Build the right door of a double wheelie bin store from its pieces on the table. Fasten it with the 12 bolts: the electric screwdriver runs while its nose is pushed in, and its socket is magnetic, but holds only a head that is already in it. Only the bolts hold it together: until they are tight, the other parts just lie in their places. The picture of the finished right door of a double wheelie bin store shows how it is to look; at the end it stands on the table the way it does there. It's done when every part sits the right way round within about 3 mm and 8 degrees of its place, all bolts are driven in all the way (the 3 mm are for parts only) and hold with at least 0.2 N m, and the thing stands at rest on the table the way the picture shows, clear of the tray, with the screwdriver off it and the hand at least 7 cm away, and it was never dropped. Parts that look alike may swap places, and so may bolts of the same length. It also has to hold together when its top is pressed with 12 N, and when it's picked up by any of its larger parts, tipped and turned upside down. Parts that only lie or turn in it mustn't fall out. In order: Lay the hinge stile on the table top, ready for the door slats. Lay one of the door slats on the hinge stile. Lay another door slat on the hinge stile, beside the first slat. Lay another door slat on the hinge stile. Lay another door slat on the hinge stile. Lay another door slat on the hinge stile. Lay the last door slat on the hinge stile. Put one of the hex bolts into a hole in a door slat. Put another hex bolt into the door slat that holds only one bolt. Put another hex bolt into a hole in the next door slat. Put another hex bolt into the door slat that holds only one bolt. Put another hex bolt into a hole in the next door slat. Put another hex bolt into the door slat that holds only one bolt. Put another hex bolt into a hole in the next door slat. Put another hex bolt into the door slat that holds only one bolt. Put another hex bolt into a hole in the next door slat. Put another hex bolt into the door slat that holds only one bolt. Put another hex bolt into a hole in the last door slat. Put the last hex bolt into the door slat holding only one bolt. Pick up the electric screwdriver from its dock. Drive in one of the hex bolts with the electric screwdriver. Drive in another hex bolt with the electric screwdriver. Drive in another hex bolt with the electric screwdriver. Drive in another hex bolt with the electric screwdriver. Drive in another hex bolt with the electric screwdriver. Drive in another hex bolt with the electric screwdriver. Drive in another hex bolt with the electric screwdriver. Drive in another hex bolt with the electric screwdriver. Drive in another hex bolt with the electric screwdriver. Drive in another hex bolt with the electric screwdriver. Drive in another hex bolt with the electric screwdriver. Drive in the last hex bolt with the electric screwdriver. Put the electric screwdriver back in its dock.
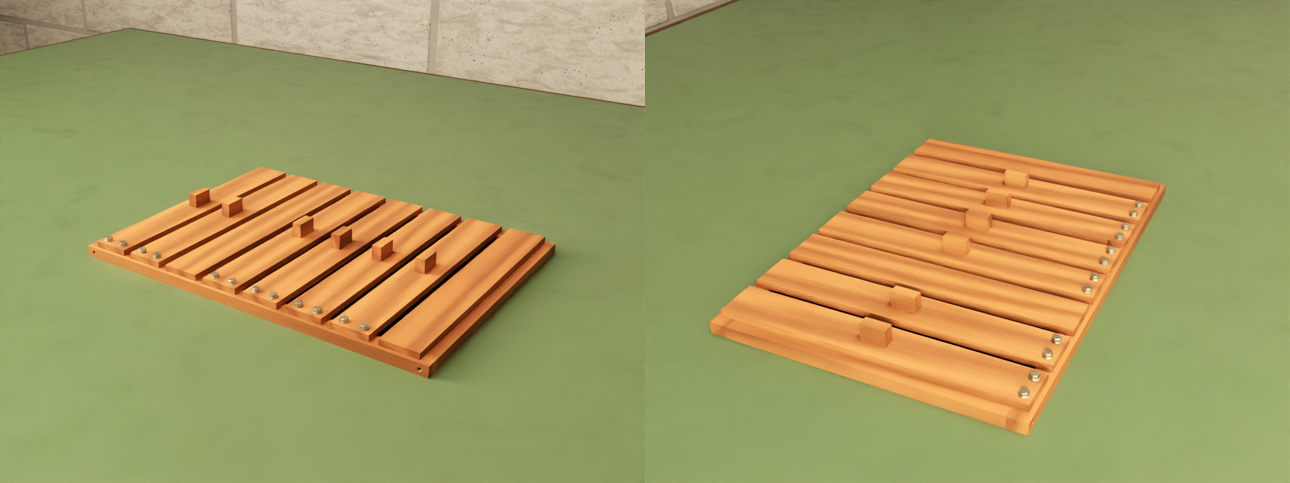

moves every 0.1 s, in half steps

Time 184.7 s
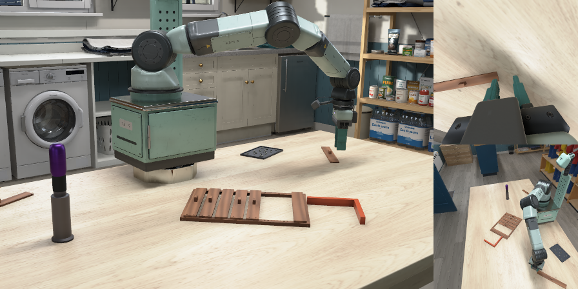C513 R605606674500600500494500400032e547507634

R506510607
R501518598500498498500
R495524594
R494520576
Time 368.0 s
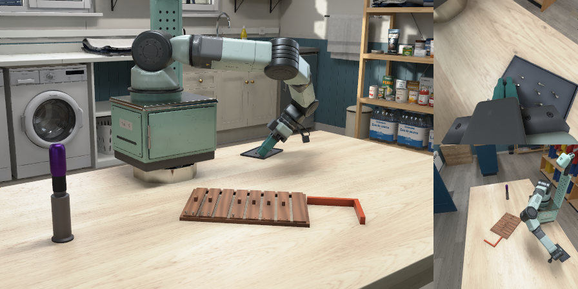C513 R541617693436577494491500600006e548530633

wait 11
R498498500
R498494498
R502488496498502500500
R509478490494508500500
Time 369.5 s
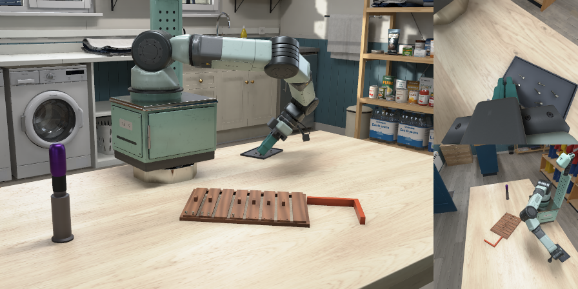C513 R541615692436577494492501600006e549529632

R517470477490520499500e500480472
R528468458484534499500
R535472444478546501500
R542480436474552501500
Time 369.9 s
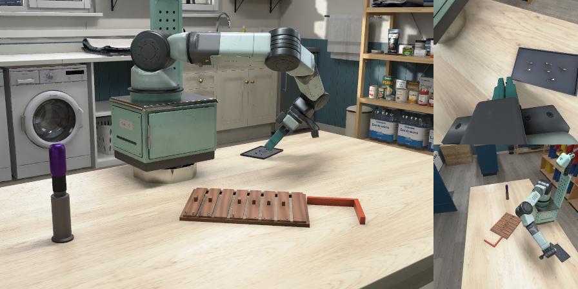C513 R548608682436577502521515597006e548523623

R542488434472554502500
R538492432472554502500
R532496432474554503500
R530498430474556505500
